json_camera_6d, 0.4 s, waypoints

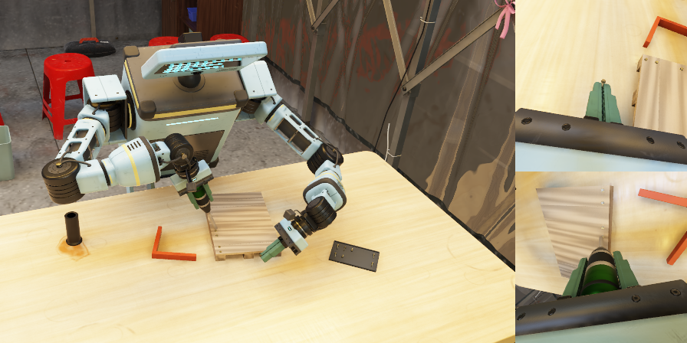R -164 88 1688, 26 72 64, -87 47 -17, 38. L 22 248 1643, -78 62 1, -34 -44 83, 2. Base. Camera 1150, 9 -84 -54
{"right": {"position": [-0.164, 0.088, 1.688], "rotation": [0.424, 0.512, -0.747, -0.866, 0.470, -0.170], "gripper": 0.038}, "left": {"position": [0.022, 0.248, 1.643], "rotation": [-0.521, -0.644, -0.560, -0.345, -0.441, 0.829], "gripper": 0.002}, "base": [0.000, 0.000, 0.000]}

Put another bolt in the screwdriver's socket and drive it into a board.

{"right": {"position": [-0.164, 0.088, 1.688], "rotation": [0.423, 0.513, -0.746, -0.867, 0.468, -0.170], "gripper": 0.000}, "left": {"position": [0.008, 0.247, 1.637], "rotation": [-0.377, -0.643, -0.667, -0.422, -0.522, 0.742], "gripper": 0.000}, "base": [0.000, 0.000, 0.000]}
